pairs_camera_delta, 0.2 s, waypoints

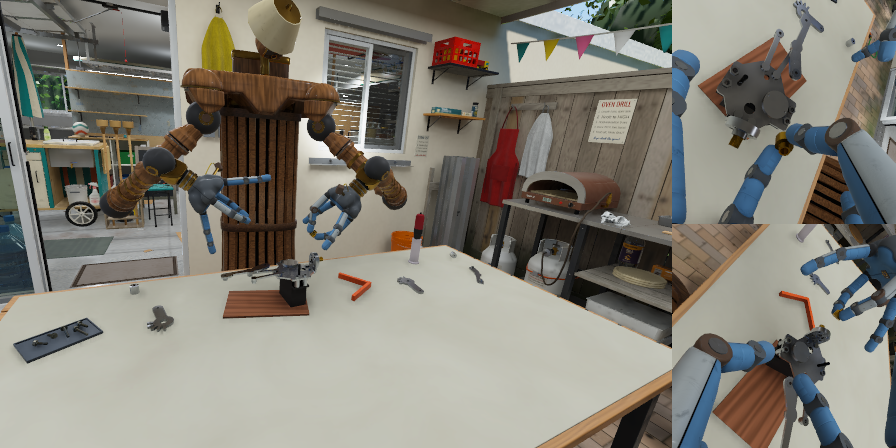R -292 -23 1055, 73 54 43, 33 29 -90, 35, tips 0 -27 179, 144 0 160, 0 27 179, -146 0 158. L -66 25 1064, -70 71 0, -63 -62 -46, 14, tips 0 17 178, 116 0 177, 0 -17 179, -116 0 177. Base. Camera 540, 7 -96 -27

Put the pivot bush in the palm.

R: position x=-47 y=+5 z=-20 rotation rx=-3.8 ry=-3.4 rz=+10.8 grip=+1 thumb thumb_x=+0 thumb_y=+0 thumb_z=+0 index index_x=+2 index_y=+0 index_z=-2 middle middle_x=+0 middle_y=+0 middle_z=+0 ring ring_x=+0 ring_y=+0 ring_z=+0 | L: position x=-13 y=+11 z=-26 rotation rx=+4.0 ry=+3.0 rz=-13.0 grip=-14 thumb thumb_x=+0 thumb_y=-7 thumb_z=-4 index index_x=+0 index_y=+0 index_z=+0 middle middle_x=+0 middle_y=+10 middle_z=-5 ring ring_x=+0 ring_y=+0 ring_z=+0 | base forward=+0 left=+0 turn_left=+0.0
